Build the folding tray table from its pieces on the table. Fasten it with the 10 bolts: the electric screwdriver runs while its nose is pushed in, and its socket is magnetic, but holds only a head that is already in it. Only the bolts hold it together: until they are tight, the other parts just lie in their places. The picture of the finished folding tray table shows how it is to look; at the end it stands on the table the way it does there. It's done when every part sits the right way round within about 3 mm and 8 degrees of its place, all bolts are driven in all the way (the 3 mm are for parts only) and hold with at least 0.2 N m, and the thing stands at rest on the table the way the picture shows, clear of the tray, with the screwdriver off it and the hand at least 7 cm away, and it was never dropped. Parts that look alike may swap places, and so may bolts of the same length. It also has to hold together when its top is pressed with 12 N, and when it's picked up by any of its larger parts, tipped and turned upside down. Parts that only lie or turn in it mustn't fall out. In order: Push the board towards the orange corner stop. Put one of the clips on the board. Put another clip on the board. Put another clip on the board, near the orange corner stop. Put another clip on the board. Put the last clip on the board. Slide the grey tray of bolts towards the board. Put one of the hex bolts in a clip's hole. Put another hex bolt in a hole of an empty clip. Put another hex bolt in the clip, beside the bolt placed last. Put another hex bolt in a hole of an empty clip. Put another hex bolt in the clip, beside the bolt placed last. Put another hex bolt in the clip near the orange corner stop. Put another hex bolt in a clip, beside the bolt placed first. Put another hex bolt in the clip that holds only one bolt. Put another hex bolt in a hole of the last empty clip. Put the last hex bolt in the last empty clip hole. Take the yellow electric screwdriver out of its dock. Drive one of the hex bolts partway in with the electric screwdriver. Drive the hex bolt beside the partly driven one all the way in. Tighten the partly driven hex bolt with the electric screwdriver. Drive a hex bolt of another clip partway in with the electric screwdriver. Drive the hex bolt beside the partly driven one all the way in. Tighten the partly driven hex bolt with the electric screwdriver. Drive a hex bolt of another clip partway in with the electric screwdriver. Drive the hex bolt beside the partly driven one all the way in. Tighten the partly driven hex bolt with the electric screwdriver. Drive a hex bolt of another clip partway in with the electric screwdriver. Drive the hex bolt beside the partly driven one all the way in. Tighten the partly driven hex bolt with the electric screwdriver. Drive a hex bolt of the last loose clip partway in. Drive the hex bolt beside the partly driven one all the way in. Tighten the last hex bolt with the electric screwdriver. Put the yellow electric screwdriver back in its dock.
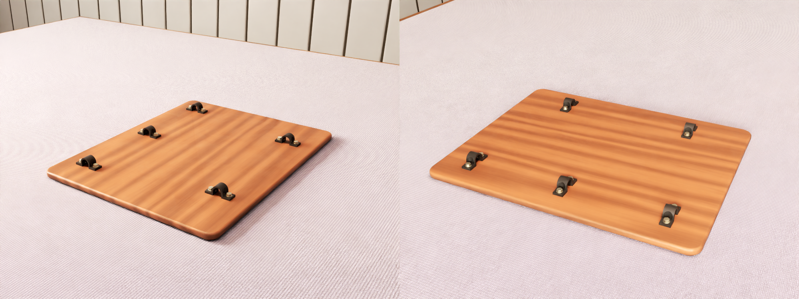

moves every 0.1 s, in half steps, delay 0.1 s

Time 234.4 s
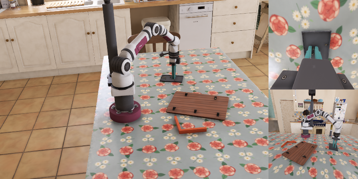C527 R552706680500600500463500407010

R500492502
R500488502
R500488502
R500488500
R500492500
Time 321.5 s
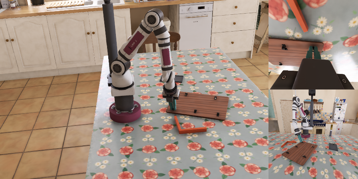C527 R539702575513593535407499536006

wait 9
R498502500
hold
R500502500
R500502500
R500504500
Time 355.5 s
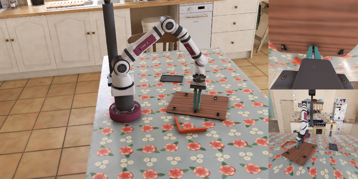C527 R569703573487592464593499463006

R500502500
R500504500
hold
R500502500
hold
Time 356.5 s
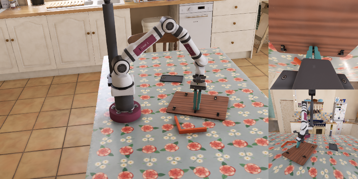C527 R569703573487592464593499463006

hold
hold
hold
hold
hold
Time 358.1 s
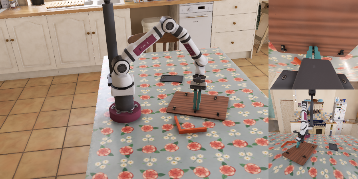C527 R569703573487592464593499463014

hold
R500502500
hold
R500502500
hold
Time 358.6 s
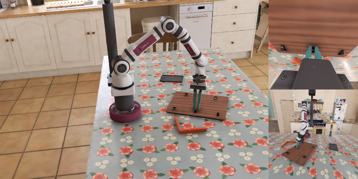C527 R569703573487592464593499463010

R500496500
R500492500
R500486500
R500482500
R500482500
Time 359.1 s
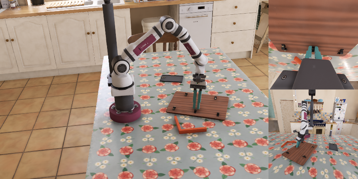C527 R569702573487592464593499463010

R500486500
R500492498
hold
R500500500
hold
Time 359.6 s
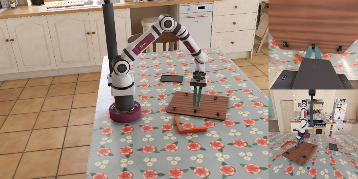C527 R569699573487592464593499463010

hold
hold
hold
hold
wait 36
R501498504502496500500
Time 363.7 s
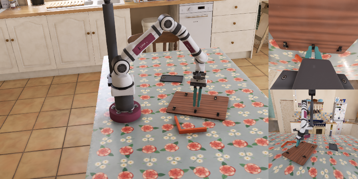C527 R569699573487592464593499463010

R504494511502492500500
R508488529502482500500
R514486546504470499500
R518486566508456498500
R521488582512446500500
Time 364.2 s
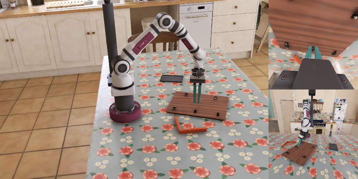C527 R571696580493593465598499480010

R519492594513440502500
R517494603513436502500
R510496608513436502500
R504496609513436502500
R498498611511438504500
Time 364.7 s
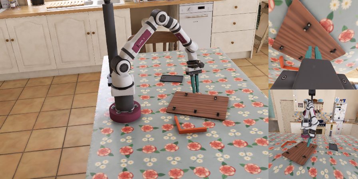C527 R574694606509596475594500534010

R492498612511438506500
R486500609512440508500
R481500606510440508500
R476502605510440508500
R474502603508442509500
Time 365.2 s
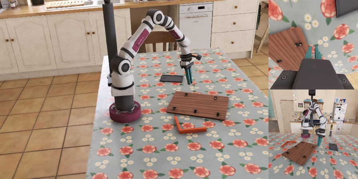C527 R570694634514598489562500578010

R468504603508442509500
R462504604506444509500
R453506599506444511500
R446508595504444511500
R443510591504446509500
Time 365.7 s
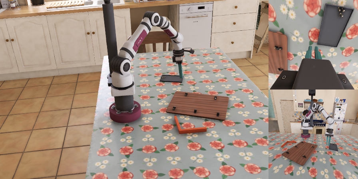C527 R560695661509600498515500599010

R443512589502448510500
R441512583502450510500
R443512573502454510500
R453516559502464508500
R464520544501474506500
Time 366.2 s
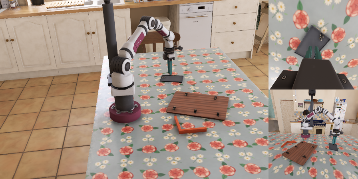C527 R545698681502600500471500596010

R477522527501484504500
R488520513
R497516505
R500510502
hold
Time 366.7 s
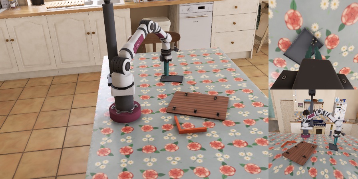C527 R541703686499600501462499593010

hold
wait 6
R500502500500498500500
R498504500
R498506500
R498508500
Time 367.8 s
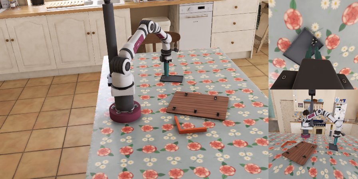C527 R541703686499600501462499592010

R500510500
R500510500
R500508500
R500508500
R500506500
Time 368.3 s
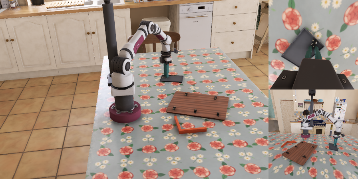C527 R540706686499600501462499592010

R500500500
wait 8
R498500498
hold
R498500498
R498500498
hold
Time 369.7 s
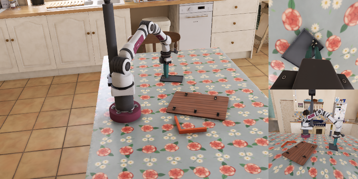C527 R540706686500600501462499592010

R498500498
hold
R498500500
R498500500
hold
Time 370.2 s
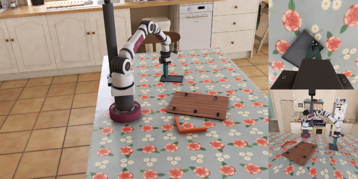C527 R539706686499600501462499592010

hold
hold
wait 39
R500500500500500500490
hold
hold
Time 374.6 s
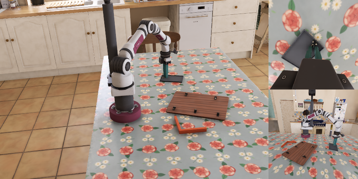C527 R539706686499600501462499592007

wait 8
R500498500
R500496500
R500492500500504500500
R502490498500512500500
R505490497500526500500
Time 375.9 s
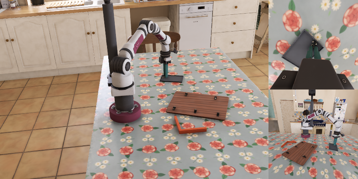C527 R539705686500600501463499593006

R509490496500540500500
R513492495500556500500
R515494493500570500500
R514498491500578500500
R516500491500580500500
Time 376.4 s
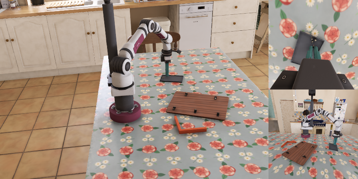C527 R542703684500600501510499599006

R516500491500576500500
R516500491498568500500
R513504493498556500500
R509508496500542498500
R505510497500526498500
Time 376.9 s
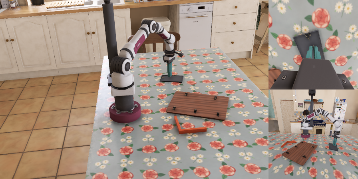C527 R546703683499600501563499578006

R504512497500512500500
R502510498
R500506500
hold
R498502502
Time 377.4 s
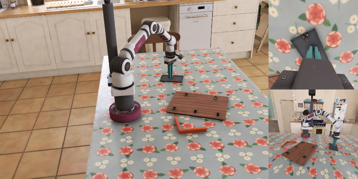C527 R547705682500600501572499570006

hold
R500500500
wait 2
R500500500500500500515
R500500500500500500505
hold
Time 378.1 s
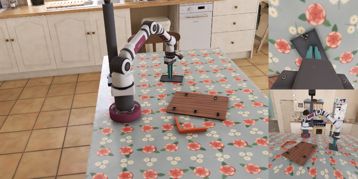C527 R547706682500600501572499570006

hold
R500498500
R500496500
R500492500
R500488500
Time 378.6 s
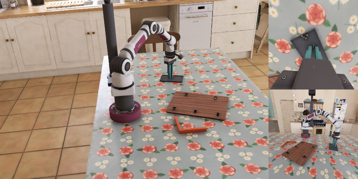C527 R547705682500600501572499570011

R500488500
R500490500
R502492500
hold
hold
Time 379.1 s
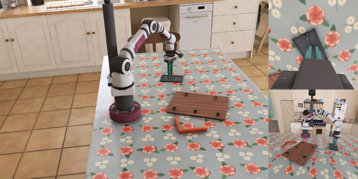C527 R547702682500600501572499570011

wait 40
R500498500
R500494500
R500488500502502502500
R496484501506502507500
R494482501513500514500
R490482502521500524500
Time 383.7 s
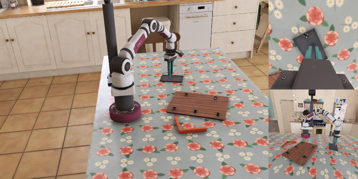C527 R547700682498600503572499569011

R489484504529502533500
R487486509537502539500
R487490509544502544500
R490492510548504547500
R491490514550504547500
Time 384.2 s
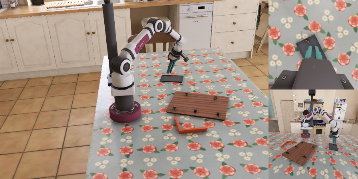C527 R544696683470591529573502569011

R495488513549506541500
R498488511544506534500
R500490508533504524500
R501494504522502516500
R500496502
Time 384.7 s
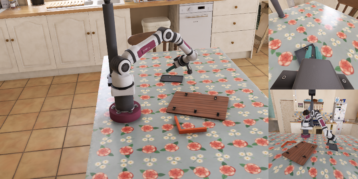C527 R543694686446557561575500566011

hold
R500500500
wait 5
R500502500
R502506498
R504510497
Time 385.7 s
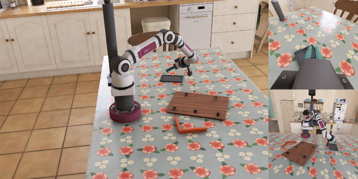C527 R543694686445555563575500566011

R503512495
R503512495
R503512495
R504512497
R503510495
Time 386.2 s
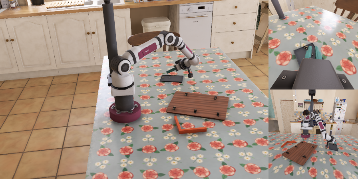C527 R544697685445555563575500566011

R505510495
R505512495
R503512495
R503510493
R503510495
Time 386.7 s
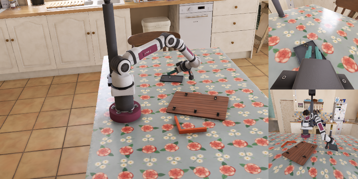C527 R545700684445555563575500566011

R502510498
R500510500
R500510500
R500510500
R500508500
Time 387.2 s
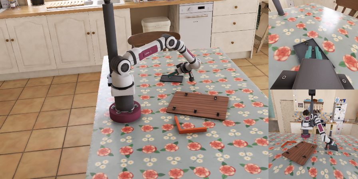C527 R545702683445555563575500566011

R500508500
R500508502
R500508502
R500508502
R500500500
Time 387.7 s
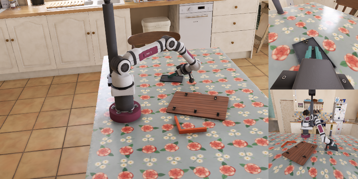C527 R546704683445555563575500566011

hold
hold
hold
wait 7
R500498502
R501498504
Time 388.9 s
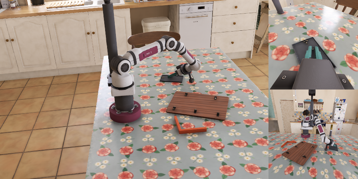C527 R546704683445555563575500566011

R499498504502500500500
R498500500
R500502500
R500504500
R498506498
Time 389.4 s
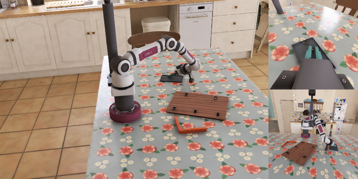C527 R545704684445554563575500566011

R500500500
hold
hold
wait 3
R500500500500500500489
hold
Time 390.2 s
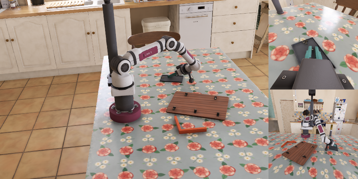C527 R545704684445554563575500566011

hold
hold
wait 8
R500496500
R500490500
R502482500
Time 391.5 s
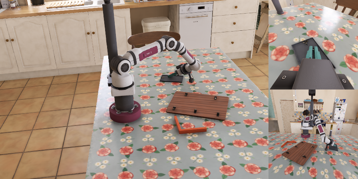C527 R545704684445554563575500566006

R504472497498502498500
R514468489493506497500
R528468478488510492500
R546474464479516488500
R567484448472524481500
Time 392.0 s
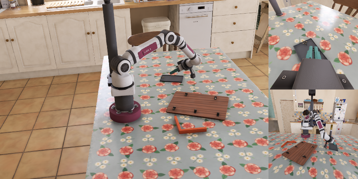C527 R550696681451560563579500561006

R580490433465530479500
R586494421461532477500
R587496415457534480500
R584494409456534483500
R579496406454534485500
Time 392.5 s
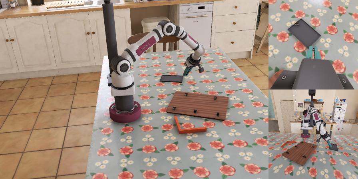C527 R571694662480585549593501537006

R576498403452534487500
R572502402453536489500
R564504401453536491500
R558506396452534495500
R559506390451534498500
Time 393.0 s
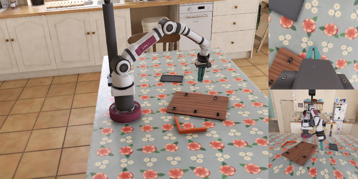C527 R589693637498599516600501506006

R557508388451534500500
R549512392454532503500
R537514403458530504500
R524518419466526503500
R515520444476518503500
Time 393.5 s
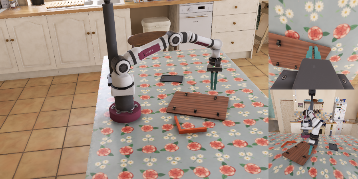C527 R601696611495598479597501478006

R510520467484512503500
R505520485
R501516494
R500510498
hold
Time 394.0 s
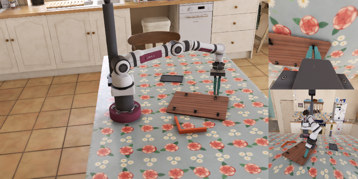C527 R603701604491595470596500471006

hold
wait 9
R500502502
hold
hold
R500502500
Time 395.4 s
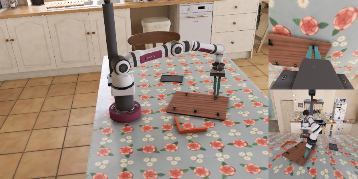C527 R603701605491595470596500471006

R500502502
R500502502
hold
R500502500
R500502502
R500502502
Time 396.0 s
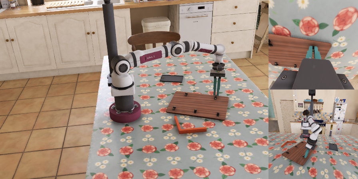C527 R603701605491595470596500471006

R500502502
hold
hold
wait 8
R500502500
hold
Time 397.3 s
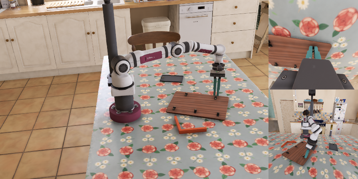C527 R603702605491595470596500471006

R500502500
R500502500
R500502500
R500502500
R500504500
